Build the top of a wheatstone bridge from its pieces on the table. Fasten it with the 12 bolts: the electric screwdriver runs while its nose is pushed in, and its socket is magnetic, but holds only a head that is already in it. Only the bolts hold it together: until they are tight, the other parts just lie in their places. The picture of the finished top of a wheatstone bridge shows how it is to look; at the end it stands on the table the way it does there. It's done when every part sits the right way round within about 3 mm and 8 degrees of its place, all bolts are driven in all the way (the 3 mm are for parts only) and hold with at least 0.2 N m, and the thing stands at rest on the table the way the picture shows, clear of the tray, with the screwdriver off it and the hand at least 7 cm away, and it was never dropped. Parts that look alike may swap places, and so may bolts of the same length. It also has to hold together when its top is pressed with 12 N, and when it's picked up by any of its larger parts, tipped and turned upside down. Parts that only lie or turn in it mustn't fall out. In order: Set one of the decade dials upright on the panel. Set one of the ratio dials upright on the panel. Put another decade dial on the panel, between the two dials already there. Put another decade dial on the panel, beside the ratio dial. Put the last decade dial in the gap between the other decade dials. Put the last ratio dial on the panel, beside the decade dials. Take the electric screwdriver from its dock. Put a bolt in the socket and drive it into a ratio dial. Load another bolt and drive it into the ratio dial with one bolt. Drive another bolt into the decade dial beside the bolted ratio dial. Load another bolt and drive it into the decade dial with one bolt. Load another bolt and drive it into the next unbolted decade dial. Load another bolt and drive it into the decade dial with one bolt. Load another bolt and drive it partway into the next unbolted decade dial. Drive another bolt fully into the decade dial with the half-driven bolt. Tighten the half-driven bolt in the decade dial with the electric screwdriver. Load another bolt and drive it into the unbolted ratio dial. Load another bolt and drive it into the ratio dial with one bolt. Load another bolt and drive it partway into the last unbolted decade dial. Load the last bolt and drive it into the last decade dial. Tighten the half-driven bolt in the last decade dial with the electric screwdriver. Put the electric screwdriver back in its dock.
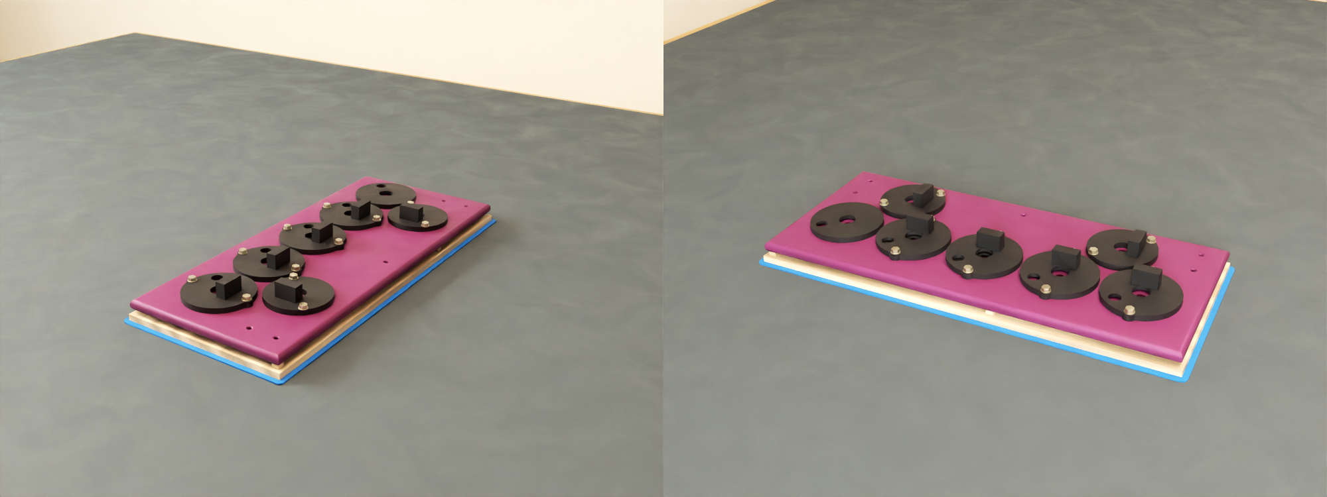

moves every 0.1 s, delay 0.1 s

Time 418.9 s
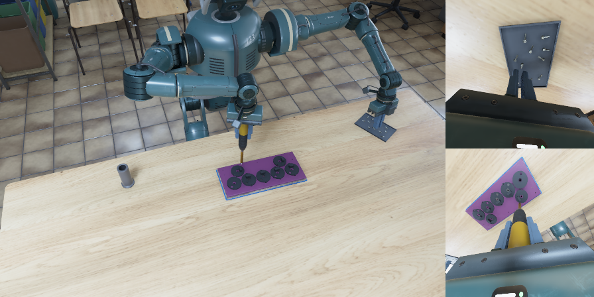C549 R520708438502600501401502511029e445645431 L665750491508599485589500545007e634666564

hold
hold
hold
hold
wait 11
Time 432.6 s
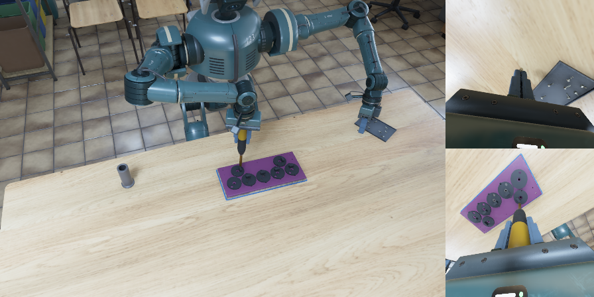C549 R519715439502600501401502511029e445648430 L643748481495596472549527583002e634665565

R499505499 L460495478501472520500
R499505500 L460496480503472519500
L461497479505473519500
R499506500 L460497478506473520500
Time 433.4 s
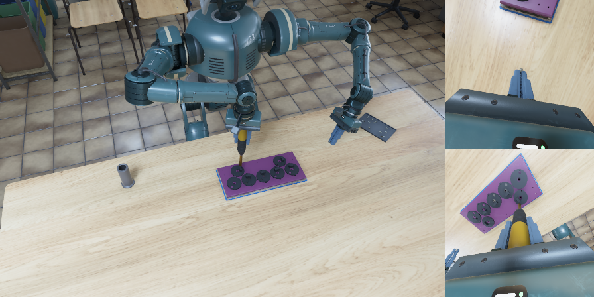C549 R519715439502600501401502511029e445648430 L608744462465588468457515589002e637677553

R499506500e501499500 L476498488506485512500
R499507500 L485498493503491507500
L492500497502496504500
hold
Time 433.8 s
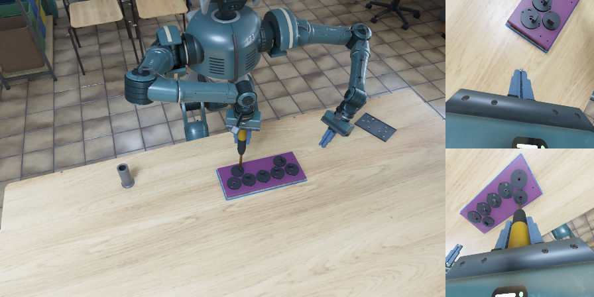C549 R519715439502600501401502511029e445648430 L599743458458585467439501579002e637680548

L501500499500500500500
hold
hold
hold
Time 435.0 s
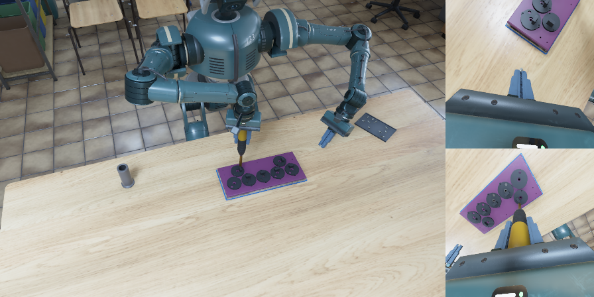C549 R519716439502600501401502511029e445648430 L599743458458585467439500579002e637681548

hold
hold
hold
hold
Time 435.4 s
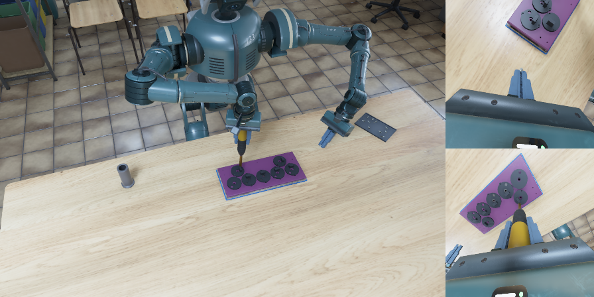C549 R519716439502600501401502511029e445648430 L599743458458585467439500579002e637681548

hold
hold
hold
hold
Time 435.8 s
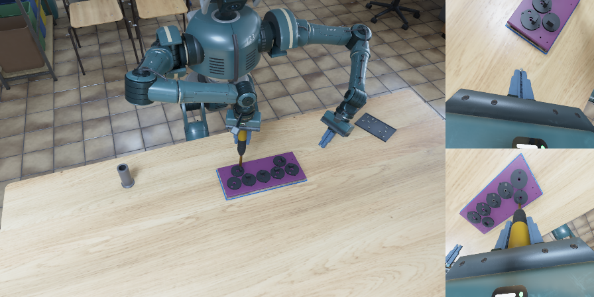C549 R519716439502600501401502511029e445648430 L599743458458585467439500579002e637681548

R499504500
hold
hold
hold
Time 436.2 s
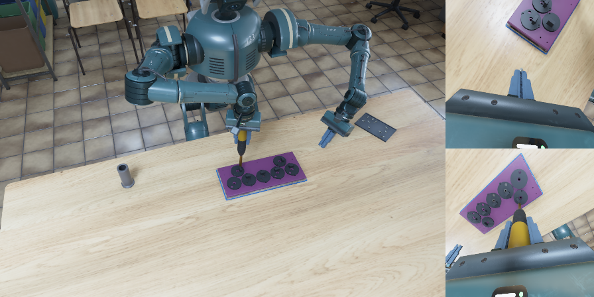C549 R519716439502600501401502511029e445648430 L599743458458585467439500579002e637681548

hold
hold
hold
hold
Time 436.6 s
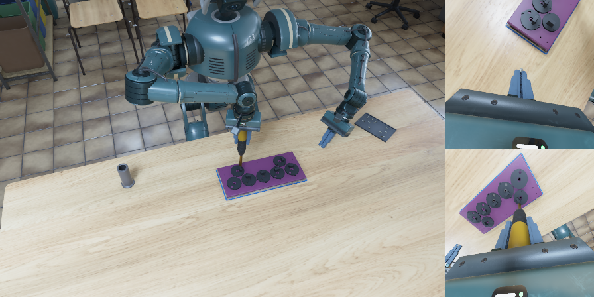C549 R519716439502600501401502510029e445648430 L599743458458585467439500579002e637681548

hold
hold
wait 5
R499503500
R499501500
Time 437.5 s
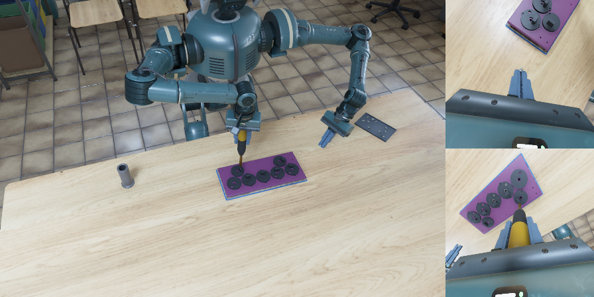C549 R519716439502600501401502511029e445648430 L599743458458585467439500579002e637681548

R499498499
R499494499
R500488499
R503479500500500500500
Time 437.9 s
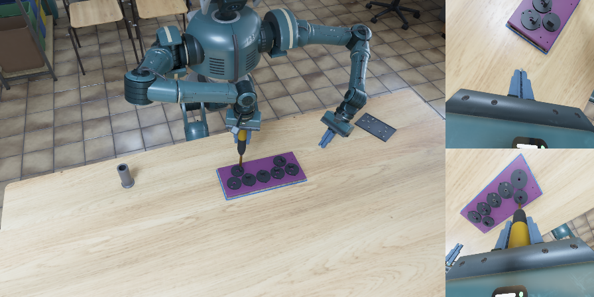C549 R519715439502600501401502511029e445648430 L599743458458585468439500579002e637681548

R511478501501500498500
R519480501503500497500 L500501500
R527484502504500495500
R535489502505500493500e519501499
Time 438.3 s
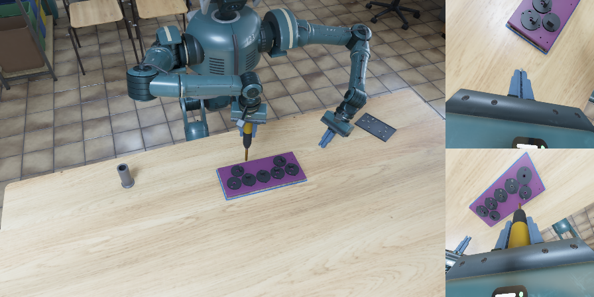C549 R525706439505600504401504512029e447645431 L599743458458585467439500579002e637681548

R539492502506500492500
R542494503506500492500
R543494504506500492500
R542492503506500492500
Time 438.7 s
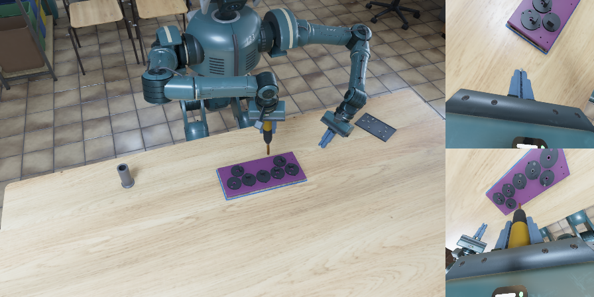C549 R542703440516598513402514512029e458647430 L599743458458585467439500579002e637681548

R542492502506501492500
R543493503506500491500
R543496504506500491500e527509505
R541498504505500492500
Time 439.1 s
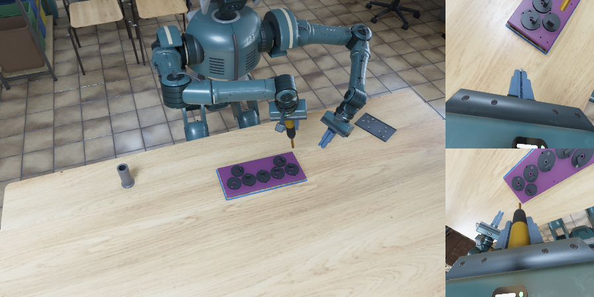C549 R561700442528593522404525514029e470652431 L599743458458585467439500579002e637681548

R536501504505500493500
R530504504505501493500
R521507503504501494500
R512508502503500496500
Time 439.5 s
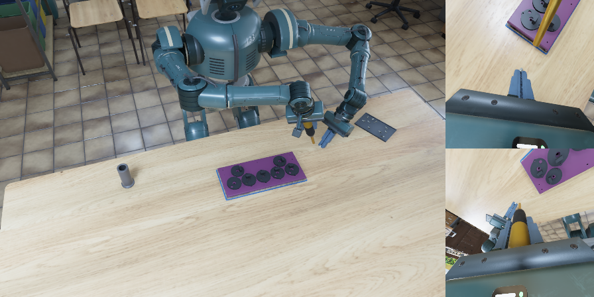C549 R576701443537588529407533517029e481657433 L599743458458585467439500579002e637681548

R506506501501500497500
hold
hold
hold
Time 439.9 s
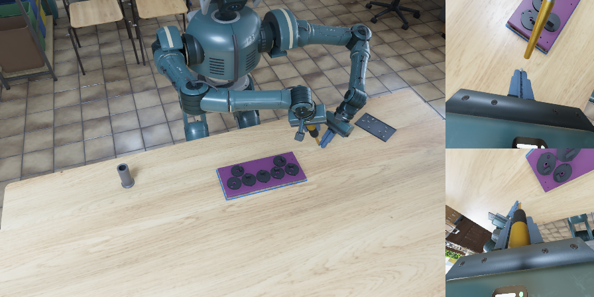C549 R579703444540586530409536518029e482660433 L599743458458585467439500579002e637681548

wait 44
L498497499
L495493497
L493489495
L492486494
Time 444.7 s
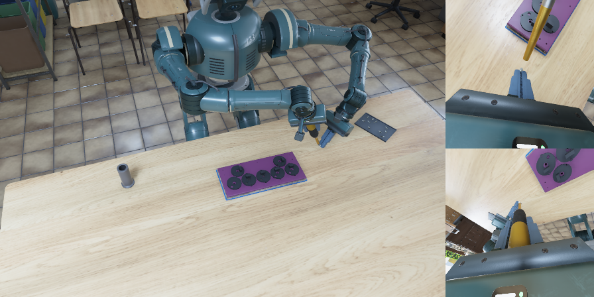C549 R579703444540586530408536518029e482660433 L598742457458585467439500579002e637681547

L494489495
L496492498
L498495499
R500499500501501500500 L499497499
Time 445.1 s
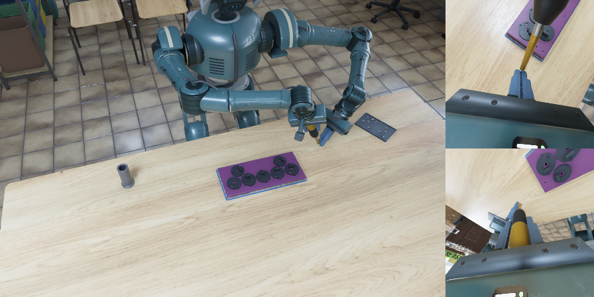C549 R579703444540586530408536518029e482660433 L595737455458585468439500579002e637681546

R500500500504507502500 L499498499
R500500500507514505500 L499499500
R500500500508518506500
R500500501509519506500 L499500499
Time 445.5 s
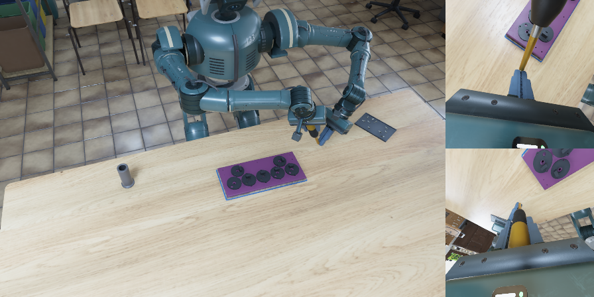C549 R578703443540586531410531530029e482659433 L595737455458585468439500579002e637681545

R500500500509519506500
R500499500508517506500 L501500500
R500498501502503501500
R499499501495487496500 L499500500
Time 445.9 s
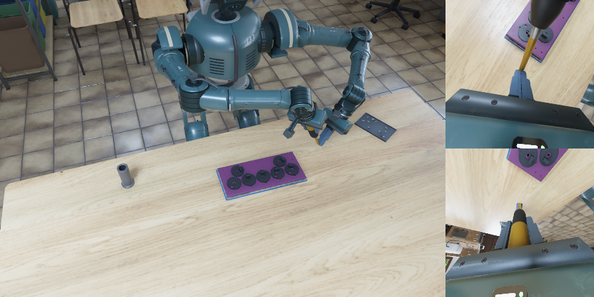C549 R579703443541586530420518557029e482658433 L595737455458585468439500579000e637681545

R499499501492480493500
R499500502491480492500
R499499501495487495500
L500499500
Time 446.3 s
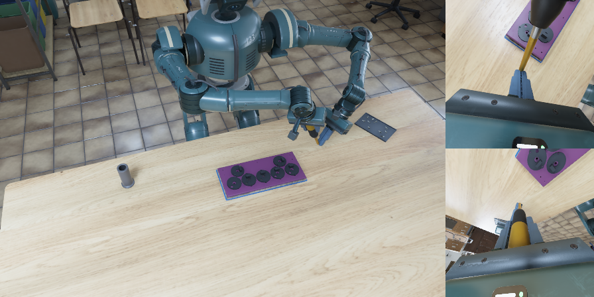C549 R578703444541586530411530535029e482659433 L595737455458585468439500579001e637681545

L500499500
R500500501500499500500
hold
hold
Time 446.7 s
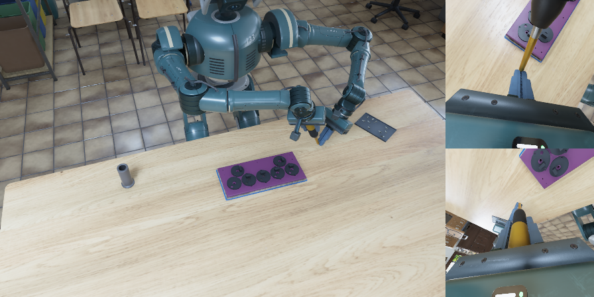C549 R578703443541586530410532530029e482660433 L595737455458585468439500579002e637681545

hold
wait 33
L500500499500500500515
L500500499500500500513
L500500501
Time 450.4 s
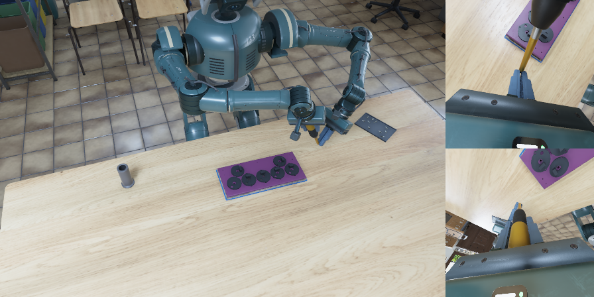C549 R578703444540586530410532530029e482660433 L595737455458585468439500579008e637682545

L499500501
L500499501
L504495504
R499498499 L508491507
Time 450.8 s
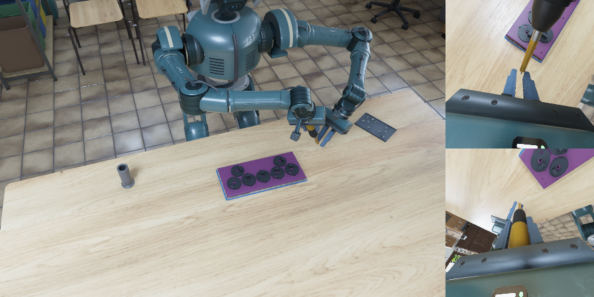C549 R578704444540586531410531530029e482660433 L595736455458585468439500579015e637681545

R496495498499500500500 L507492506
R492492497498499502500 L506496505501500499494
R484491495497499504500e491486499 L511498509503499497500
R476491493496499504500 L519500515505498495500
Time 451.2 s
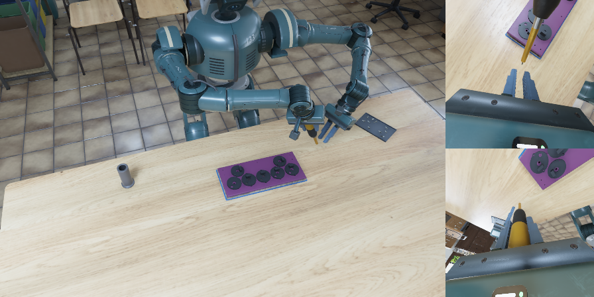C549 R576702443539587530409531529029e481658433 L598734458459585468439500579012e637679548

R467493491495498505500 L527503523508498493500
R460496490494498507500 L534507529510498491500
R459498490494498507500 L539509533512497489500
R460500491494497507500 L541509535513496488500
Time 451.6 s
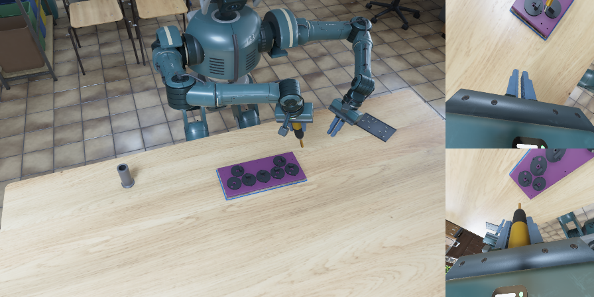C549 R563699439531592523406525525029e471652431 L609735467469592477436498577007e637675554

R460501492494497507500 L542509535512496488500
R461501492494498507500 L543510534512497488500
R461501491494498507500e475489501 L543510532512497488500
R461502490494498507500 L542511530512497488500
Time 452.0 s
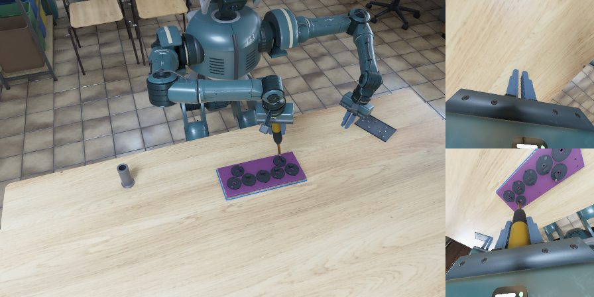C549 R545700436520597515403517519029e460649430 L628739482487599493431496573007e635670560

R461501491494497507500 L542510532511497487500
R461502491494497508500 L541509534511496487500
R462503491495498507500 L539510535511496488500
R465505491496498506500 L538511534509497489500
